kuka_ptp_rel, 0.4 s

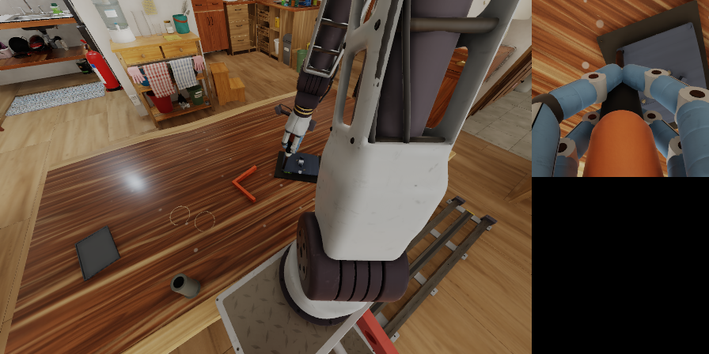R joints 35 17 129 15 30 15, 654 -216 925, 14 6 -99, 46 -89 1, 0, tips 19 -5 145, 18 8 146, -18 7 146, -18 -6 146. Torso joints 392. Base. Head -34 50. Camera 283 147 1359, 53 -36 -77, -56 -83 0

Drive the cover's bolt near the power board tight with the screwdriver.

PTP_REL {A1 0.14, A2 -0.22, A3 0.20, A4 0.02, A5 0.03, A6 -0.15}
SET_torso({t1 -4.8})
